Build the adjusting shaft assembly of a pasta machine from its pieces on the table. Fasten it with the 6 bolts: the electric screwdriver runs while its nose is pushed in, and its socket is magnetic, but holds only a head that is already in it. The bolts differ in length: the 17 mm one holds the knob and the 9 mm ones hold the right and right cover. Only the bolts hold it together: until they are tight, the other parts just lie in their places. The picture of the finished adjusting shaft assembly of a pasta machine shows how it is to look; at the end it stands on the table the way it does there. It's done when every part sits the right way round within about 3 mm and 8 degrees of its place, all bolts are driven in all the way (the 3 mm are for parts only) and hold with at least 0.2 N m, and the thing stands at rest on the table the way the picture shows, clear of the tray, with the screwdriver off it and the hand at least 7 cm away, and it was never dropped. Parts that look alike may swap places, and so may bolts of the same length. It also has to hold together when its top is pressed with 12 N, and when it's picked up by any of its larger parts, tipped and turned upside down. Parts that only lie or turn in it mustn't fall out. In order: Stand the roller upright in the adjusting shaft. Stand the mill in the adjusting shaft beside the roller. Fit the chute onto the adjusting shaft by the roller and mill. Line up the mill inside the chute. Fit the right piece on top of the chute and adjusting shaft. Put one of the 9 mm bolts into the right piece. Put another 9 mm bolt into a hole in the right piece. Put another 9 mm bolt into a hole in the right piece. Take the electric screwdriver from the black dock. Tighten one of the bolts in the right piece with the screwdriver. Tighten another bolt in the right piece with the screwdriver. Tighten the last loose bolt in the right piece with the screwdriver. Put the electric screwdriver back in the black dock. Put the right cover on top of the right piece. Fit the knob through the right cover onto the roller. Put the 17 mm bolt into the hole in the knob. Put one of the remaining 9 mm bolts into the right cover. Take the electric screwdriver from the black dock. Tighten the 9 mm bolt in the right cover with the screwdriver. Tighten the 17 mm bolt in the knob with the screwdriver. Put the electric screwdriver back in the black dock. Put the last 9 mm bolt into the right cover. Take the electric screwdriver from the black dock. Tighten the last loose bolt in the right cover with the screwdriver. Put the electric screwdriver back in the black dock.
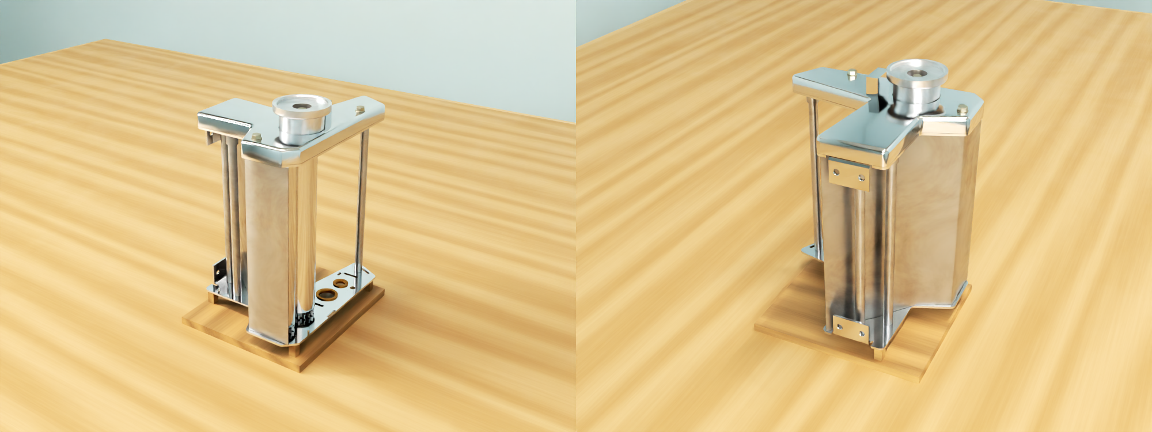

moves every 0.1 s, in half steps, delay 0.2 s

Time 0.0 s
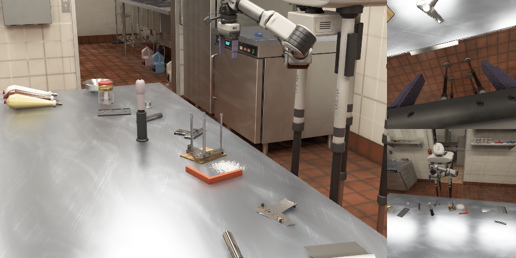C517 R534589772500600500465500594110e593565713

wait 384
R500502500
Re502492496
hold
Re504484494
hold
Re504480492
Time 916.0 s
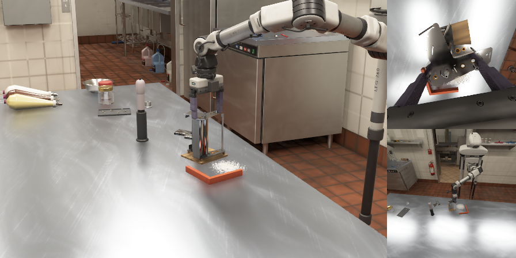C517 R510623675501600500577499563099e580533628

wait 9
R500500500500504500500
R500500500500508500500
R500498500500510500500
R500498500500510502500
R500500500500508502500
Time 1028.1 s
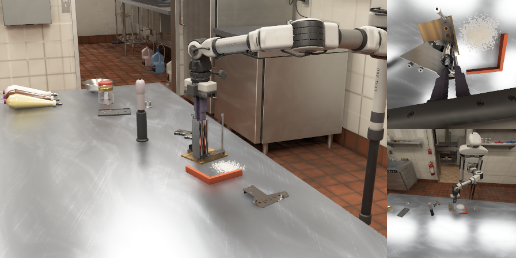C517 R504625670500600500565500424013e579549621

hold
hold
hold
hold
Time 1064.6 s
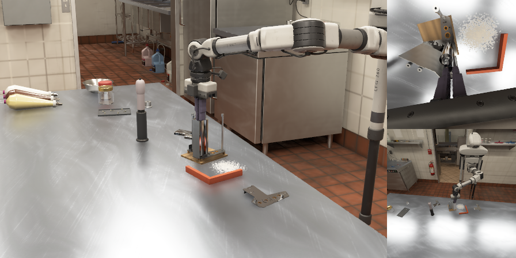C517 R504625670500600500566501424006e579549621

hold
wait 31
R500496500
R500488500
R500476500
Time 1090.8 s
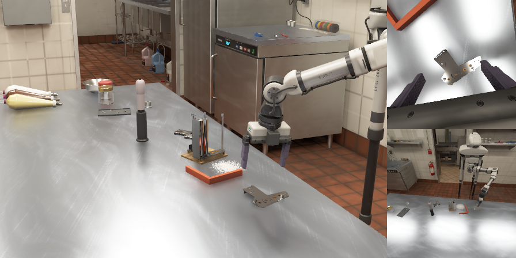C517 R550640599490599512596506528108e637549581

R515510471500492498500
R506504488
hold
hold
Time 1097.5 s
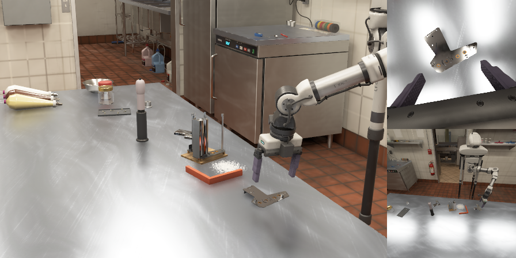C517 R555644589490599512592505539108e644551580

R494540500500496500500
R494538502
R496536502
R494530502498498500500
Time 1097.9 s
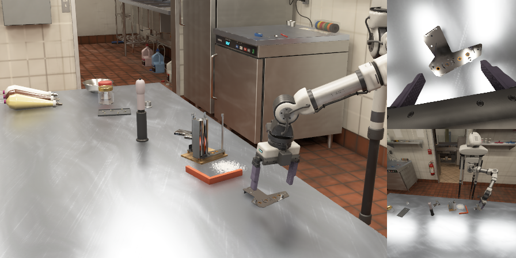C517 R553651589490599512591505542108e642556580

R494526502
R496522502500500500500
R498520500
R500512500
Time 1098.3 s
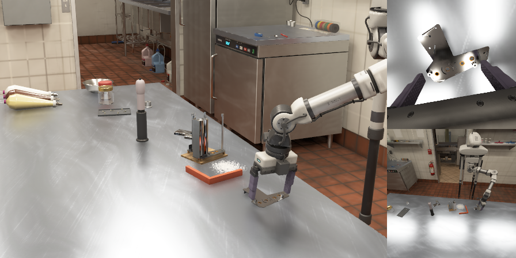C517 R552658590490599511590505543108e639560580

hold
hold
R500500500500500500460
R500500500500500500460
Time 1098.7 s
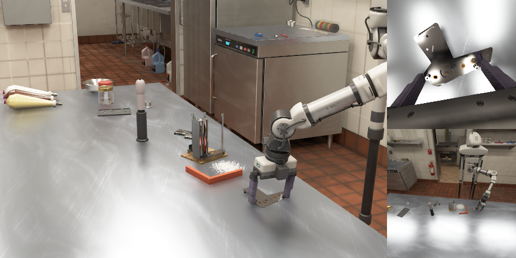C517 R552661590490599511590505543108e639562580

R500500500500500500460
hold
R500500500500500500460
R500500500500500500490
R500500500500500500490
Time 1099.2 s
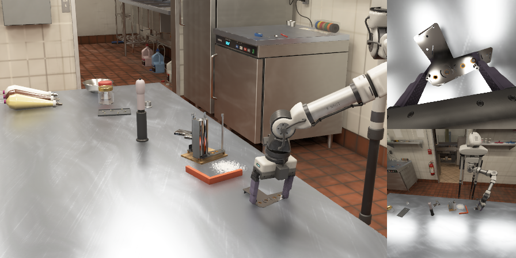C517 R552661590489599511590505543099e639562580

R500500500500500500490
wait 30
R500488500
R498470500
R496444504
R494422512
R493406518498500498500
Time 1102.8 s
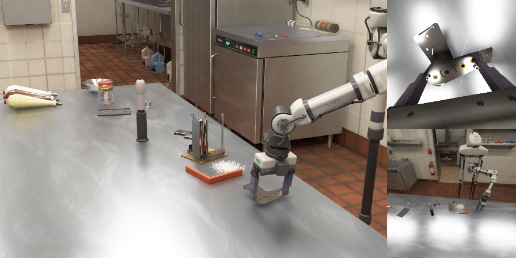C517 R552656590489599511590505542099e639560580

R491400522
R487398526498500498500
R485398529498500498500
R481398535498500498500
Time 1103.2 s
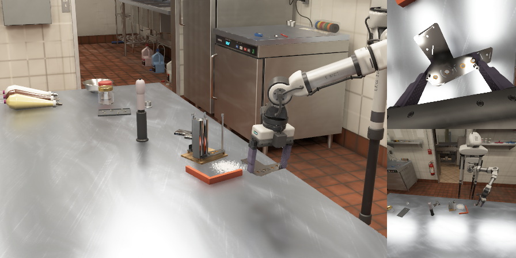C517 R550636594490599510590505543099e640548581

R479400539498500496500
R474412549
R468428563498502498500e466486515
R461450577498502496500e452506512
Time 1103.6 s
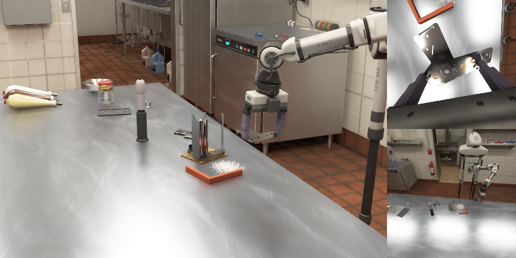C517 R546615602492599508590504543099e638535584

R455474588498500496500
R451490594496500498500
R449498596496500498500
R449500596498500498500
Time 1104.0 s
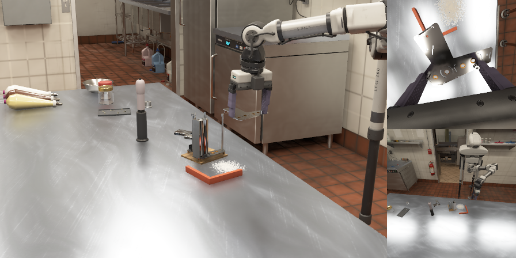C517 R537606619495600506591503542099e627533588

R449502596498500498500
R449502596498500498500
R451500598498502498500
R453500596498502498500
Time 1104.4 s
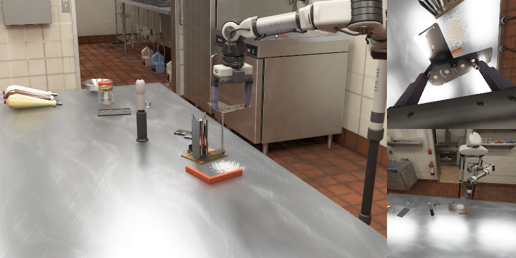C517 R526606640497600503591502542099e610531597

R451500594498500498500e428514562
R451500592498500498500
R453502592
R457510587498500500500
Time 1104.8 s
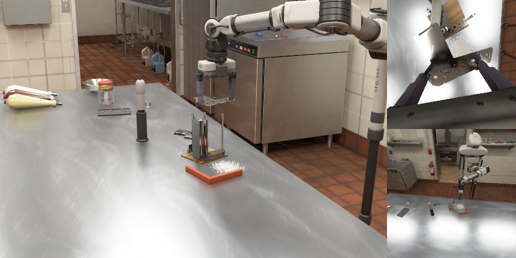C517 R515606661499600502591500541099e593533610

R463524579498500500500
R474534557498500500500
R487538528
R496528506
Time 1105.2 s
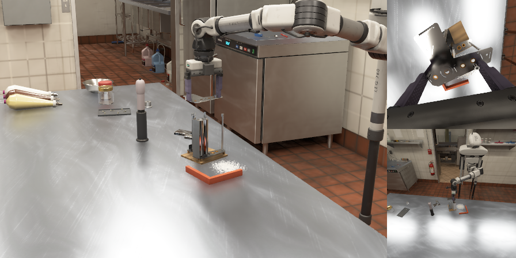C517 R507610678500600500591500541099e580537625

hold
hold
hold
hold
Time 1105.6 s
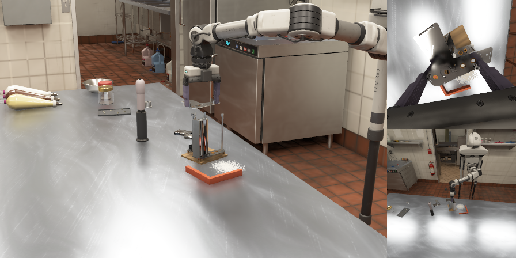C517 R506615680500600500591500541099e578540628

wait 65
R504502496500494500500
R510506490500488500500
R513506484500486500500
R515508481500484500500
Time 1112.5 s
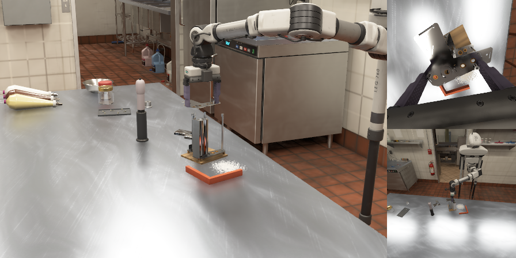C517 R506615680500600500590500544099e578540627

R515510481500484500500
R512510486500484500500
R506506492500488500500
hold
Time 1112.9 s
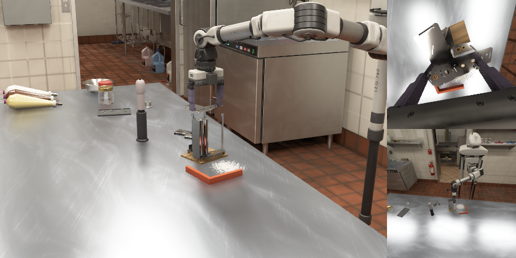C517 R509617676499600500584501554099e580539624

hold
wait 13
R500502500
R502504500
R502506500
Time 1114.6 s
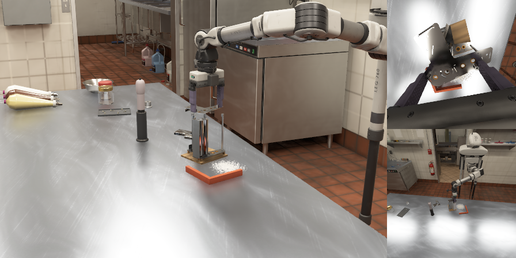C517 R510617675500600500582501557099e581539623

R500506498
R500506498
R500504500
R500504500
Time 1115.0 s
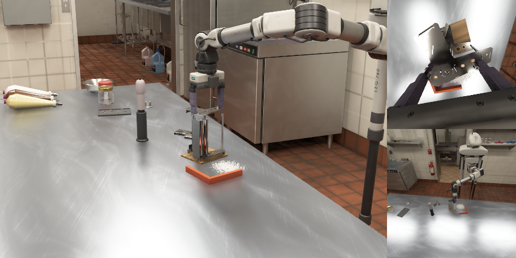C517 R510619675500600500582501557099e581539623

R500504500500502500500
hold
hold
hold
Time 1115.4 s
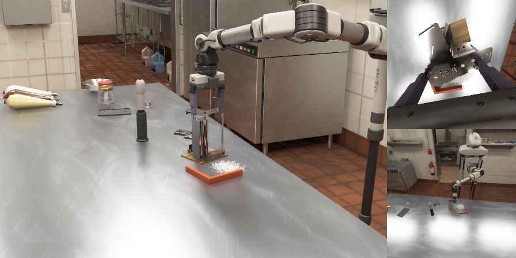C517 R510620675500600500582500557099e581540623

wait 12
R500500500502500498500
hold
R498502500
R498502500502500498500
hold
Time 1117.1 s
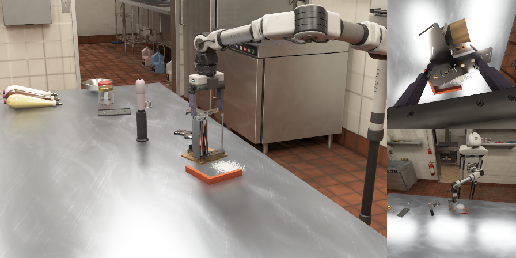C517 R510620675501600500582499557099e580540623

R500500500
R500500500502500498500
R500502500
R500502500502498498500
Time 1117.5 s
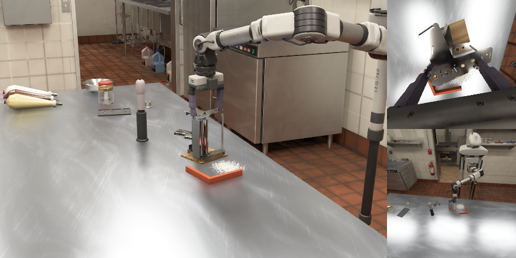C517 R510620675502600501582498557099e580541623

R500500500500500500500
hold
hold
hold
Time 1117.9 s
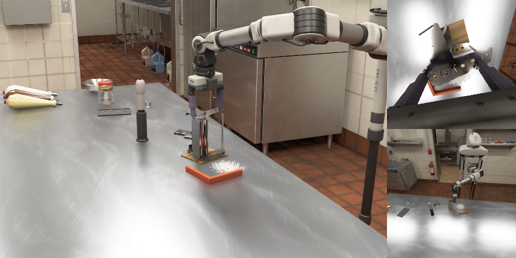C517 R510621675503600502582496557099e580542623

hold
hold
hold
hold
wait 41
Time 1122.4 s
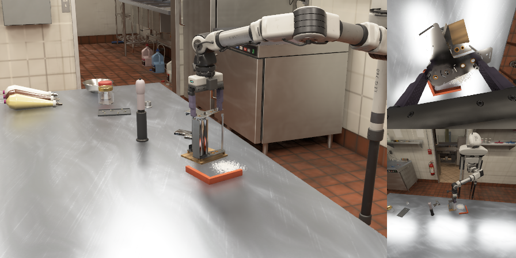C517 R510621675503600502582497557099e580542623

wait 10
R502500500502498500500
R502500500502498498500
R500500500502500498500
R500500500502500498500
R500502500502500498500
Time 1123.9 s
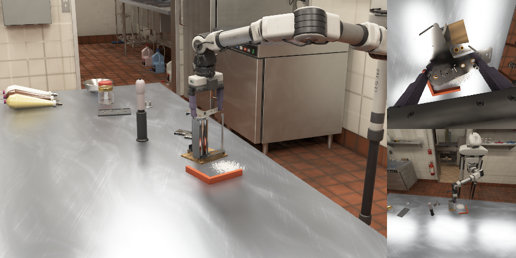C517 R510620675504600503582495557099e580542623

hold
hold
R502500502
hold
hold
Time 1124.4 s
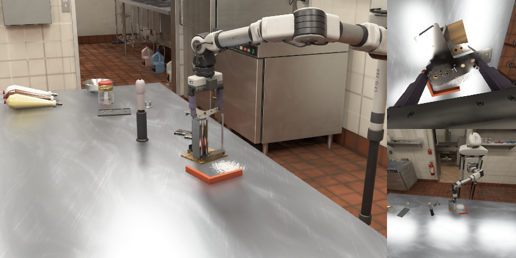C517 R510620675505600504582494557099e580542623

R500500500
hold
hold
R500500500
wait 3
Re500486506
hold
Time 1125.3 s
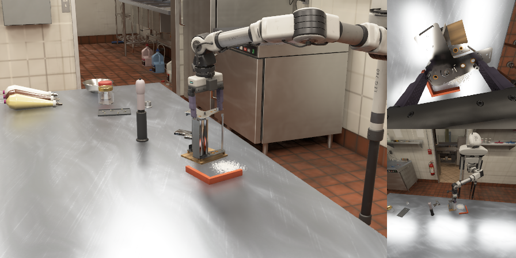C517 R510621675505600504582494557099e580542623

hold
hold
hold
hold
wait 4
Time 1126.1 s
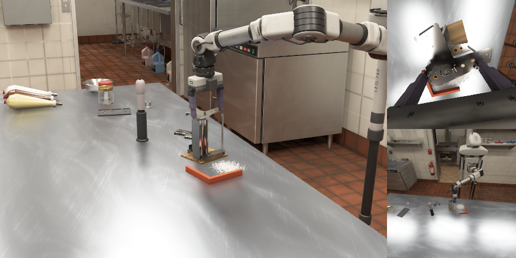C517 R510621675505600504582494557099e580541623

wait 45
R500500500
R500502500498500502500
R500502500498500504500
R500500500498500504500
R500500500498500504500
R500502500496500504500
hold
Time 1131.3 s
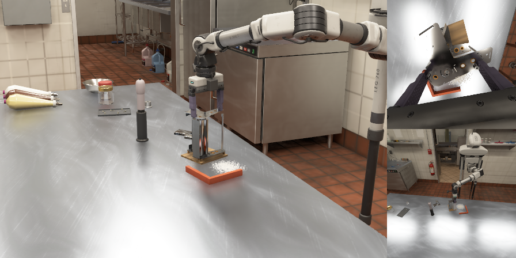C517 R510621675503600503582496557099e580540623

R500502500498500502500
R500502500
R500502500
R500502500
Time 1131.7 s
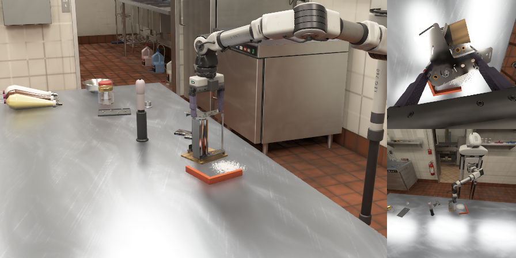C517 R510622675501600501582499557099e580539623

R500504500
hold
hold
R500500500
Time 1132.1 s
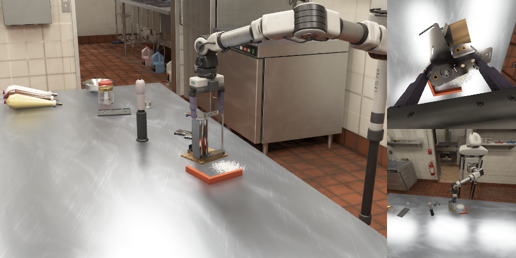C517 R510622675500600501582499557099e580540623

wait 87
R500500500
R500502500
hold
hold
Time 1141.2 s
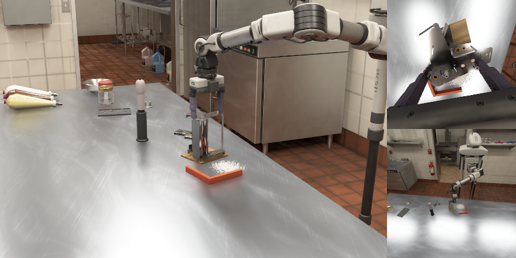C517 R510623675500600501582499557099e580540623

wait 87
R500502500
hold
R502504502
R502502502
hold
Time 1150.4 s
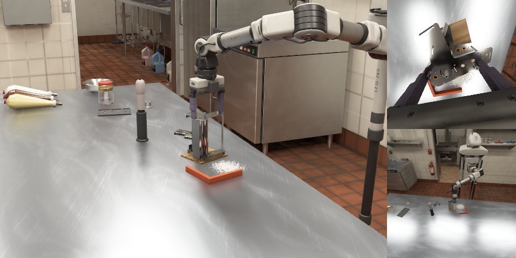C517 R510623675500600500582500557099e580540623

R500502500500498498500
R500500500
hold
R500502500502498500500
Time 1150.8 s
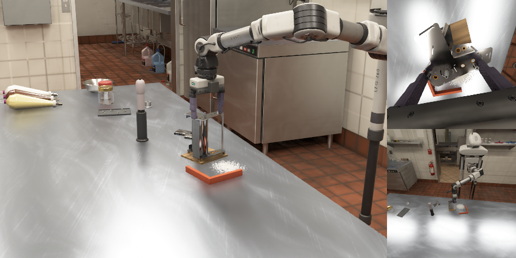C517 R510623675500600500582500558099e580540624

hold
R502500500500500500500
hold
R500500500500502500500
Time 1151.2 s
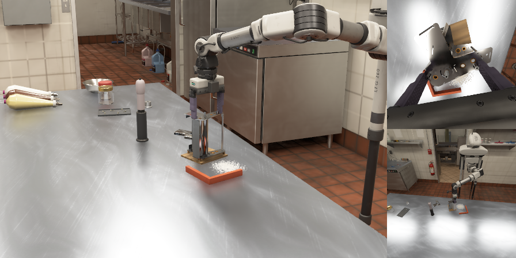C517 R510623675500600501581500559099e580540623

hold
R500500500500502498500
hold
R500502500500502500500
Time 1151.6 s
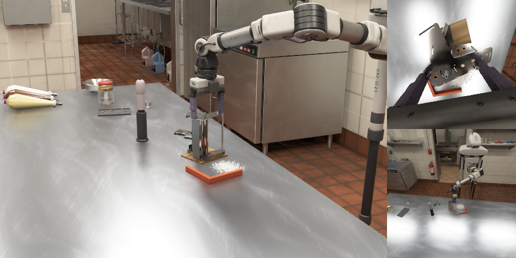C517 R510623675500600500582500558099e580540623

hold
R502500500502502500500
hold
R502500500500502500500
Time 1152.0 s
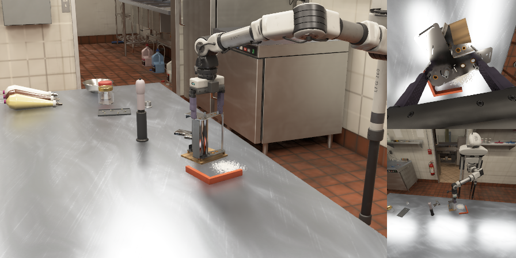C517 R510623675500600500582500557099e580540624

hold
R500502502
R500500502500498498500
hold
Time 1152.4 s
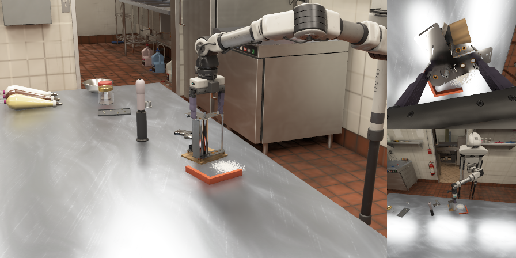C517 R510623675500600500583500556099e580540623

R500500500502498500500
hold
hold
hold
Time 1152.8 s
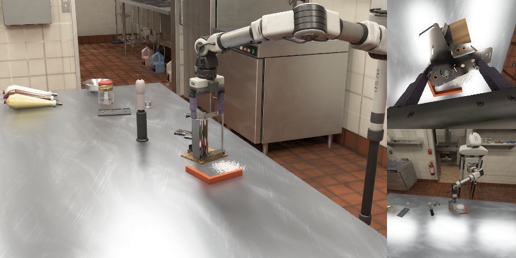C517 R510623675500600501582500557099e580540624

Re498476514
hold
hold
hold
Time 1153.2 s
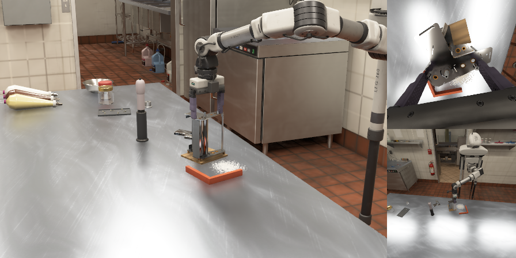C517 R510623675500600501582500557099e580538624

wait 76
R500500500500498500500
hold
R500502500500498500500
R502500500500496500500
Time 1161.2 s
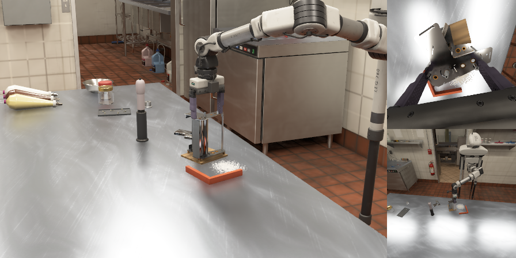C517 R510623675500600501582500558099e580537625

hold
R500500500500496498500
hold
R500502500500496500500
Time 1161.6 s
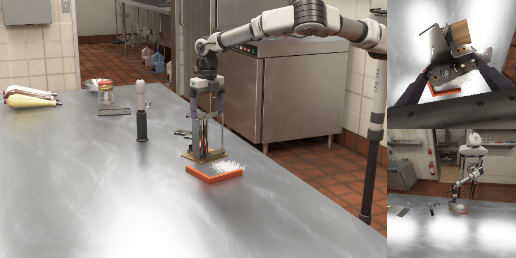C517 R510623675500600500581500559099e580536625

hold
R500500500500496500500
hold
hold
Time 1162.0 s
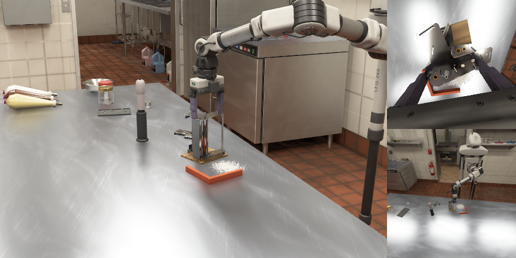C517 R510623675500600500579500561099e580536625

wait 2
R500500500500502500500
R500502500500504500500
hold
R502500500500504500500
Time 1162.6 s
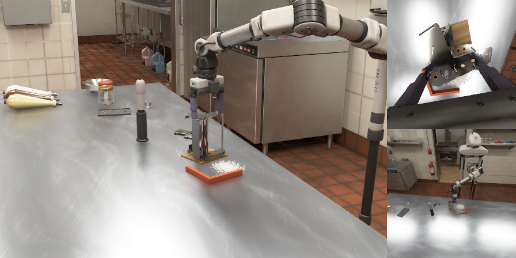C517 R510623675500600500579500562099e580536625

hold
R500500500502504498500
hold
R500500500500502500500
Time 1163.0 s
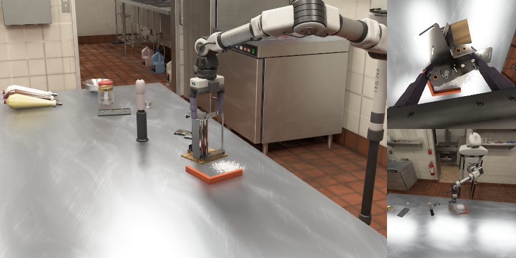C517 R510623675500600500580500560099e580536625

R500500500500504500500
R502500500500504500500
hold
R500500500500502500500
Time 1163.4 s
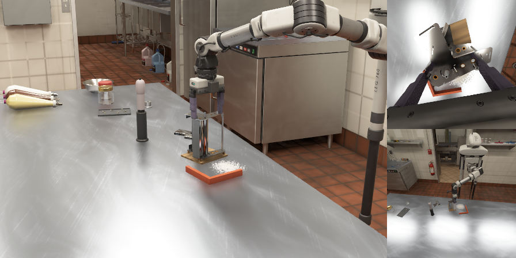C517 R510623675500600500582500557099e580537625

R500500500500504500500
R500500500500504500500
R500500500500504500500
hold
